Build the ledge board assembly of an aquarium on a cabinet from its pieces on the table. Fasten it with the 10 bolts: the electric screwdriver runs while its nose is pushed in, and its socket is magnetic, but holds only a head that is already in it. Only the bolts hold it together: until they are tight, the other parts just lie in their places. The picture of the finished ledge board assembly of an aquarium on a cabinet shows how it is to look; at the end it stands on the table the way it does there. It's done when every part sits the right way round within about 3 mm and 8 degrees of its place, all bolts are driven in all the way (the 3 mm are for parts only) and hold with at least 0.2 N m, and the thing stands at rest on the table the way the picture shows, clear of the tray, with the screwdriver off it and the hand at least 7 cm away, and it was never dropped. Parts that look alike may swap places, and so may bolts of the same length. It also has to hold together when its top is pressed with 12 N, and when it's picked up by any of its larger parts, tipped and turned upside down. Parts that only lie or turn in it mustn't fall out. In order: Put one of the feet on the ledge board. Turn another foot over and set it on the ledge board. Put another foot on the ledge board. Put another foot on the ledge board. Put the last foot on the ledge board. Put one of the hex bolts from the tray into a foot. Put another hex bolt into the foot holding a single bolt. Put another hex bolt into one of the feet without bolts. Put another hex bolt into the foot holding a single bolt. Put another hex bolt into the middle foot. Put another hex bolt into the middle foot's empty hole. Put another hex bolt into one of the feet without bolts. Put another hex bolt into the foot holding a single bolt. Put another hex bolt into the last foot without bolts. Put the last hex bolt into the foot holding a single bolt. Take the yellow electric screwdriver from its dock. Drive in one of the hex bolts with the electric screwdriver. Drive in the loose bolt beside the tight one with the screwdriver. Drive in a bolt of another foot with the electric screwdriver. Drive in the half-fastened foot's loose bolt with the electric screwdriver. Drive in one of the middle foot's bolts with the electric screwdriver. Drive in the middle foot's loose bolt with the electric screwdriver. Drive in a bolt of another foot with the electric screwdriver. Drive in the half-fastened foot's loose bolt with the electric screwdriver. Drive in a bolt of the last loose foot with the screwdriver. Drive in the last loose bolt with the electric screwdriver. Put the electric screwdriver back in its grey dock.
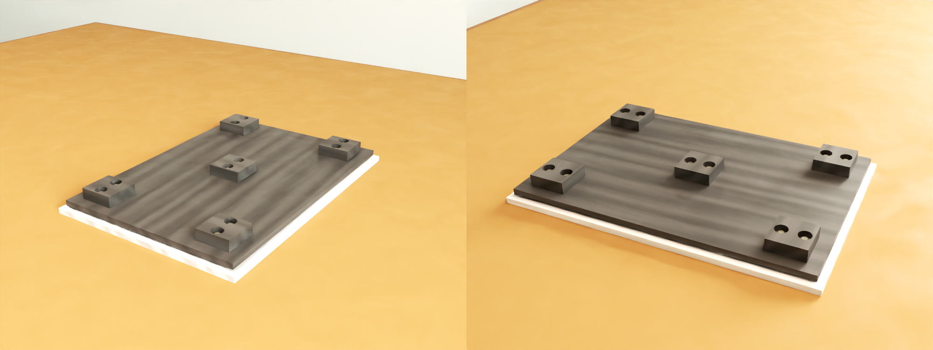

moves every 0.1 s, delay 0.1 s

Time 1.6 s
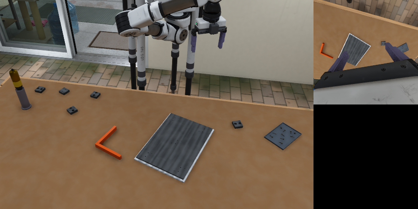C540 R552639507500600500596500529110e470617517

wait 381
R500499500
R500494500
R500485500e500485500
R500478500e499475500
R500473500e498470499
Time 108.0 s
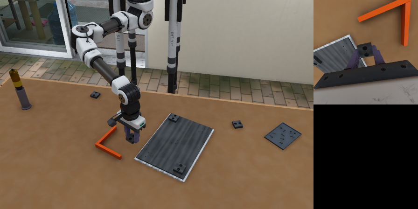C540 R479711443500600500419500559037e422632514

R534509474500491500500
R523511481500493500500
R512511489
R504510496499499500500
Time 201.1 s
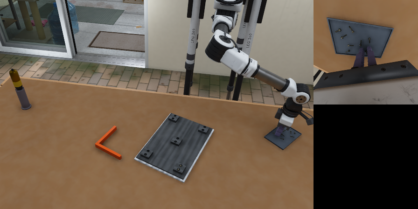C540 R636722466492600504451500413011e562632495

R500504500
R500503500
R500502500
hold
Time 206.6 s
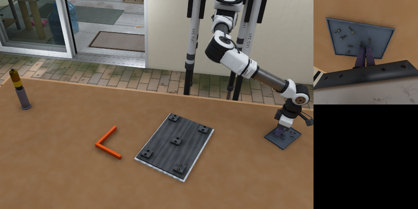C540 R637723466492600504451500413006e562633495

R497487500500500499500
R489479500499499495500
R477476500498497489500
R464478500496496483500
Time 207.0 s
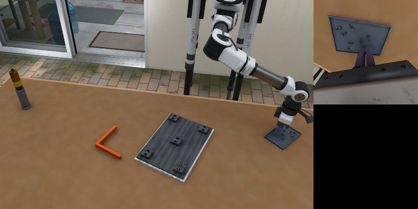C540 R635718466495600503452501412006e558630496

R455483501495495479500
R451487501495494477500
R451489500495494477500
R451491500494495477500
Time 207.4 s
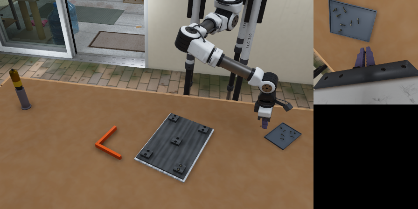C540 R617710466523597498460507409006e528631512

R450492501493495477500
R449493501492495477500
R449494500491495477500
R449496500491495477500
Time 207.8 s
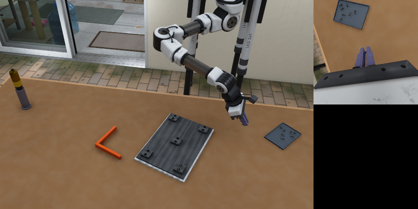C540 R596706466555583491470510405006e506646540

R449497501491495477500
R448497501490496477500
R448500501490496478500
R450503501490497478500
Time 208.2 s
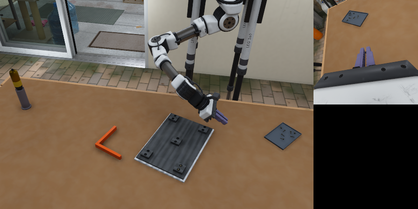C540 R574704466580558486479506402006e502668561

R457508500491498481500
R470516500494498486500
R483519500496499492500
R494516500
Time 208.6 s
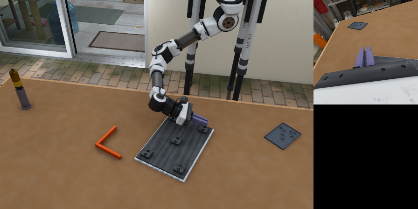C540 R555707466593532483483499402006e508682566

R499511500
R501508499
R501506499
R501504500
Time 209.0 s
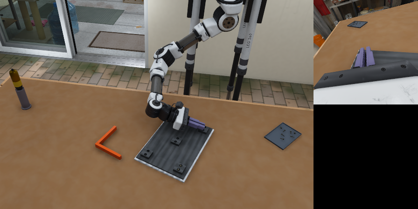C540 R554712466594529483483498402006e510685565

R501503500
R500503500
hold
R500501499
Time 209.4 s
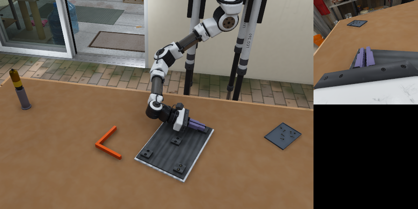C540 R554714466594529483483498402006e510685565

hold
hold
R500500500500500500500
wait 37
R500500500500500500515
R500500500500500500506
hold
hold
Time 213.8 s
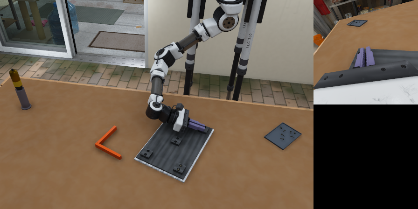C540 R554714466594529483483498401006e510685565

hold
hold
R500498500
R500493500
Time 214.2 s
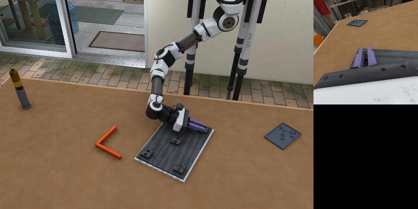C540 R554714466594529483483498401012e510685565

R503488499501500502500
R513484498503500505500
R525484498506501510500
R537489497509502515500
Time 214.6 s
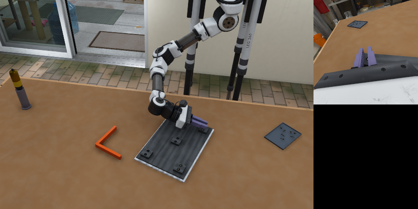C540 R560708465592537484483501402012e507680565

R545493495510503518503
R549497495511504520500
R549499495511505520500
R549500495510505520500
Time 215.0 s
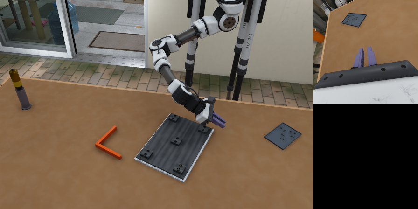C540 R577706464579560487477510403015e504670559

R549502494510505520496
R549503495509506520500
R549503495509506520500
R548504494508506521506
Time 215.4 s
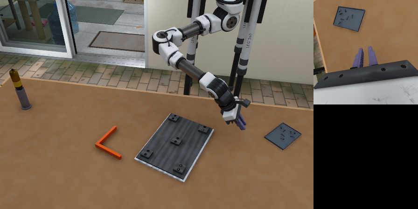C540 R598707462556582492466514407014e506649539

R548505494508507521500
R548505494507507520500
R547506495507507520500
R546508496506508521500
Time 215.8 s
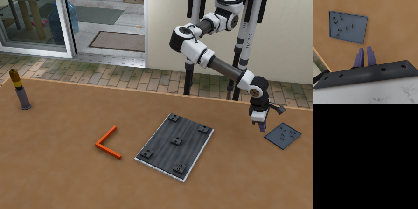C540 R618710459529596498453512412011e526632514

R545510496505508521500
R543513496504507519500
R536515496503505516500
R524517498502503511500
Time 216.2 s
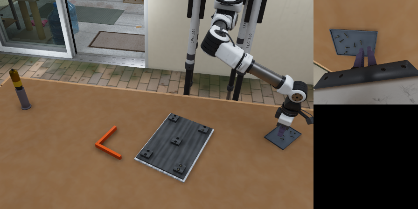C540 R637715458500600504442503419011e557627497

R513516499501502506500
R505513500
R502509500
R500506500
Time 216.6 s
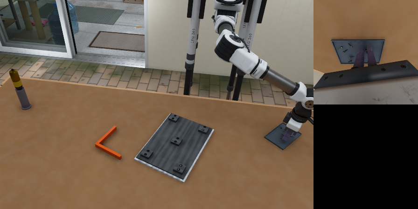C540 R642721458492600505440499420011e571631493

R500504500
R500503500
R500503500
R500503500
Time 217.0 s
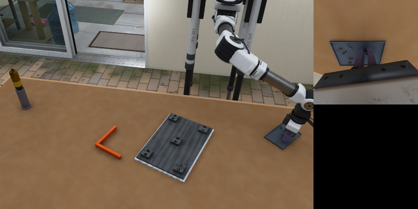C540 R642723458492600505440499420011e571631493

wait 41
R500502500500500500489
hold
hold
hold
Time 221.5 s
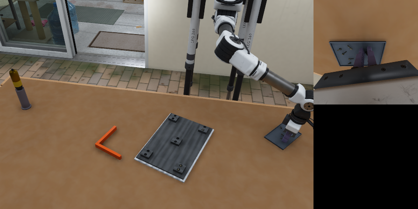C540 R642723458492600505440499420011e571632493

hold
hold
R500500500
R500495500
R497487500500499499500
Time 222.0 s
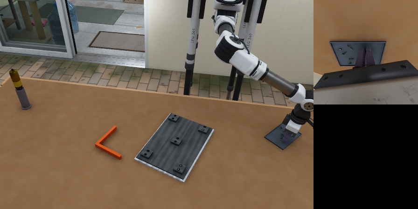C540 R642723458492600505440499420006e571632493

R488479502500497494500
R476476504501495489500
R464479506501492483500
R455483508500489479500
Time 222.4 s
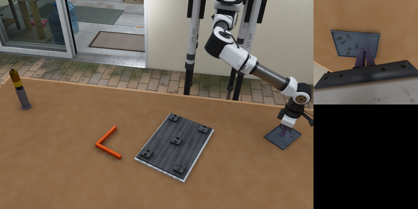C540 R635714459503600505445506417006e561628496

R451486509499488477500
R450489509499489476500
R450492508498489476500
R449493508496489476500
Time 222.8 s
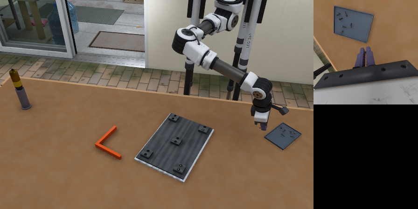C540 R615708462535593507464520409006e529633511

R449493508495489476500
R448494508494490476500
R447495507493490476500
R447497508492491475500
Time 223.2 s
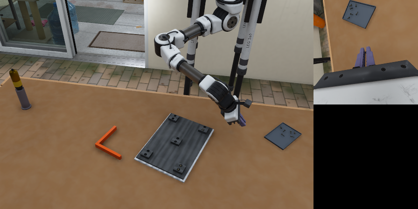C540 R593705465565576508486522403006e509650535

R448498509492492475500
R449499509491492476500
R449502508490493476500
R453508507491495478500
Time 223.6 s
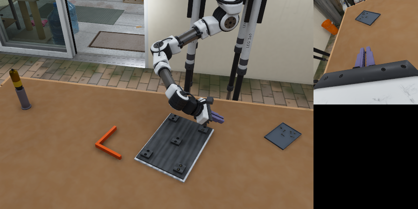C540 R570704469587549508504510401006e506668552

R465515506493496483500
R479518504495497490500
R491516502498498496500
R498512500
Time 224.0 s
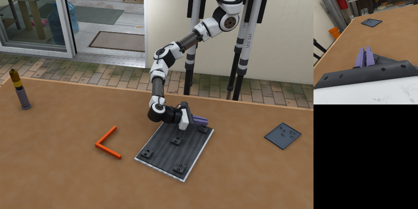C540 R557710471595529508509499400006e510679555

R501509500
R500507500
R500505500
R500503500
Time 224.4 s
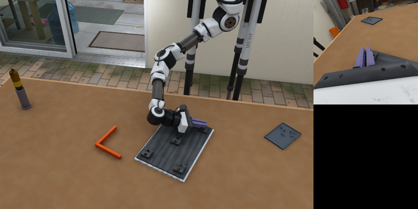C540 R556713471595529509510500400006e511681554

R500502500
R500503500
hold
hold
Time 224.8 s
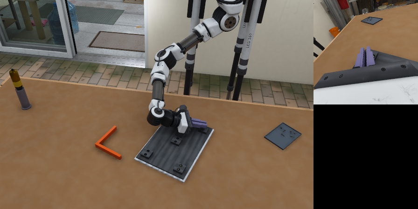C540 R556713471595529509510499400006e511681554

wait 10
R500502500
R500500501
hold
R500501501
hold
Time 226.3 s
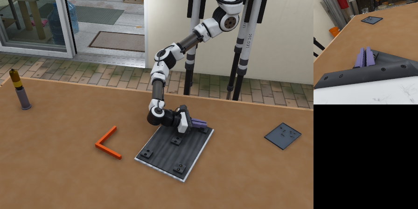C540 R556713471595529509510500400006e511681554

hold
R499500499
R500500498
hold
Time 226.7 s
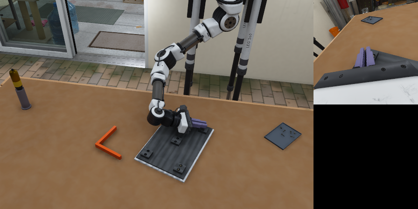C540 R556714471595529509510500400006e511681554

R501501499
R501501500
R501501501
hold
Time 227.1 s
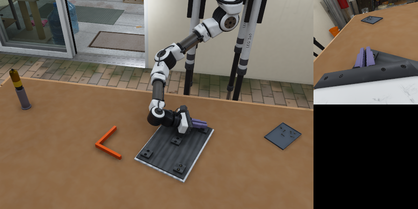C540 R557714471595529509510500400006e511681554

R500500500
hold
hold
hold
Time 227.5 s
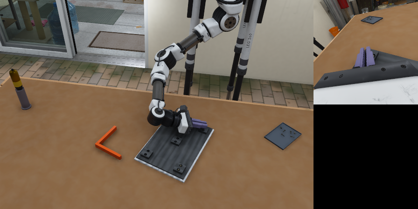C540 R557714471595529509510500400006e511681554

R500501500
hold
R500500500
hold
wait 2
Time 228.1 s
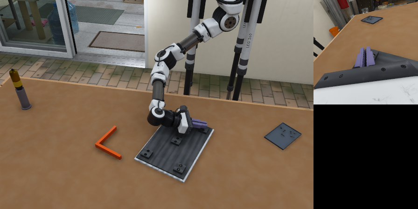C540 R557714471595529509510500400006e511681554

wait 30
R500500500500500500515
R500500500500500500506
hold
hold
hold
hold
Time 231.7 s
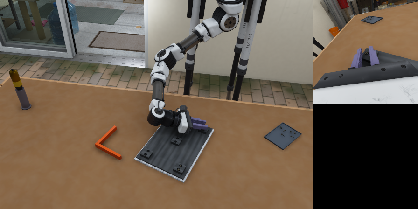C540 R557714471595529509510500400014e511681554

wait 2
R500498500
R500493500
R503488500497500501500
R512484499491498504500
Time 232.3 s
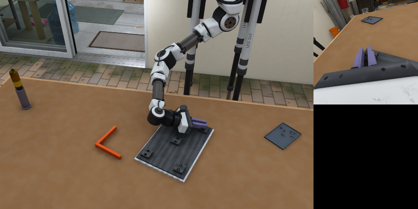C540 R557713471595529509510500400012e511681554

R523484498483494508500
R534488498476491512500
R540493498471488515503
R543497498470485516500
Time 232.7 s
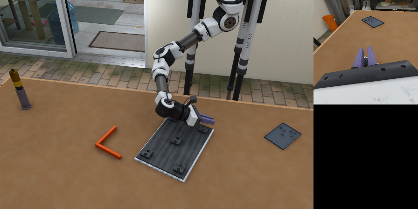C540 R566707470591541508518479404012e509679556

R544499498471483516500
R544501498472482516497
R543502497473481516500
R543502497475479516500
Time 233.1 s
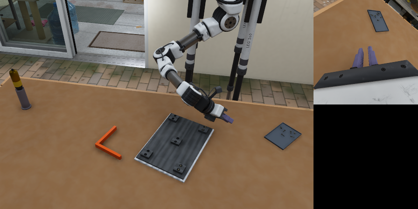C540 R584706470577564505548449429015e509676552

R543502497477477517500
R543503497478476518500
R543504498479474518500
R544505499481473518500
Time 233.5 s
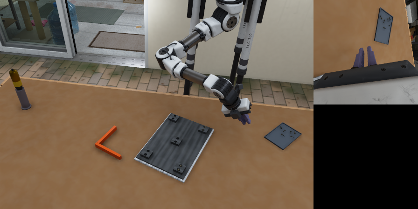C540 R603708469557582502579446470011e513669538

R544506498484473518500
R544507498486472518500
R543508498487471518500
R541510498489472518500
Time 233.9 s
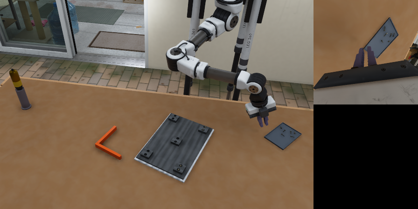C540 R621710468533594498593467517011e525658518

R537511498492475517500
R530513499495479514500
R522513499496484510500
R512512499498491506500
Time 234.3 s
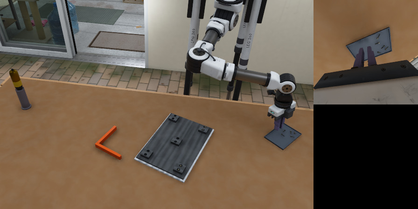C540 R637715468511599494584494554011e546650502

R505509500499496502500
R501505500
R501501500500500500500
hold
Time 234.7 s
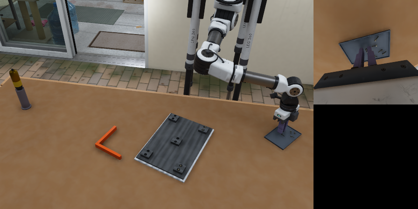C540 R640719468506600493579499561011e551649499

hold
hold
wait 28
R500501500
R500503500
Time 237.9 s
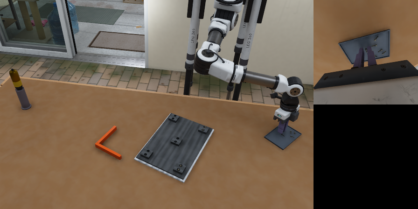C540 R640719468506600493579499561011e551649499

R500505500
R500505500
R500505500
R500505500
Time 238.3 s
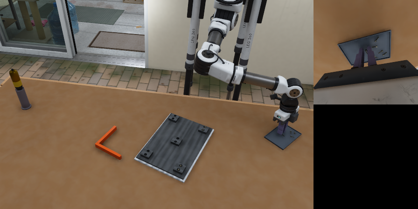C540 R640721468506600493579499561011e552650499

R500505500
R500503500
R500502500
R500502500
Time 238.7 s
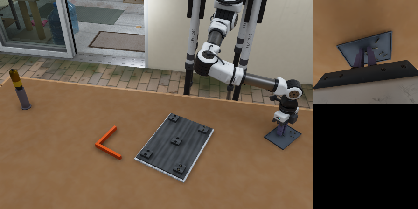C540 R641722468506600493579499561011e552651499

R500502500
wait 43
R500502500500500500489
hold
hold
hold
hold
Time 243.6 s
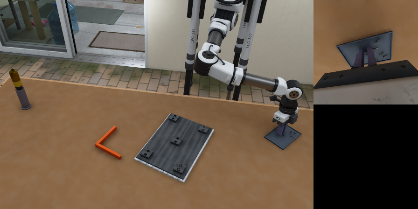C540 R641723468506600493579500561011e552651499

hold
R500499500
R500494500
R495486499500504499500
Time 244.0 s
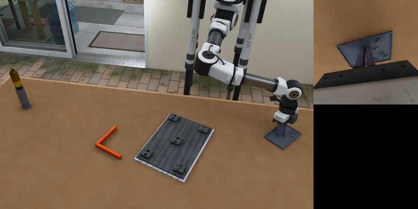C540 R640723468506600493579500561006e552651499

R486480498499510496500
R473479496499517491500e463502519
R460482494499524486500
R452485492500529484500
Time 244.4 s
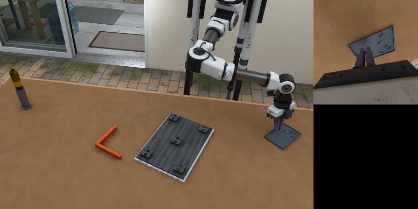C540 R632715466513599490589493546006e543650503

R449488492501530483500
R449490492503530481500e452524553
R449492492504530480500
R449493492506530480500
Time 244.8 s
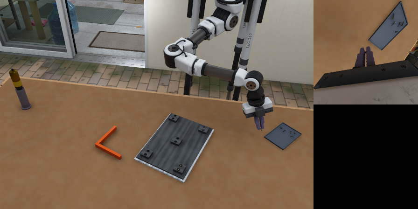C540 R611709463533593482594467503006e520657522

R449494492507529480500
R448495492509528479500e483527551
R449495492510527478500
R449496492512526477500
